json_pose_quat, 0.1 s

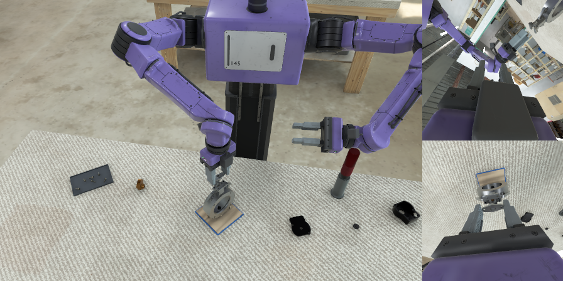R 508 -81 211, 0 0 -100, -74 68 0, 46. L 421 139 322, 1 -100 0, 86 1 -50, 34. Camera 1136 -5 1008, -69 -10 -72, -12 99 -3
{"right": {"position": [0.508, -0.081, 0.211], "rotation": [0.002, -0.403, 0.915, 0.000], "gripper": 0.046}, "left": {"position": [0.421, 0.139, 0.322], "rotation": [0.353, 0.351, 0.615, -0.611], "gripper": 0.034}}

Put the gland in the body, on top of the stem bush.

{"right": {"position": [0.508, -0.081, 0.209], "gripper": 0.036}}
